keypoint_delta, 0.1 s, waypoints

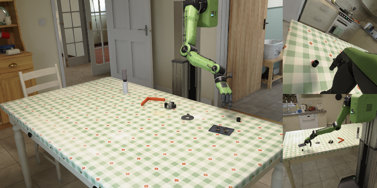R 464 613 1546, -1 99 -10, 12 -10 -99, 39, tips 15 9 124, 15 84 126, 6 44 74, -10 40 65. Base. Camera 686, -2 32 95, 100 5 0

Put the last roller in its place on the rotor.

R532492474507496519497507527t500500500i500500500m500500500r500501500 B500500500
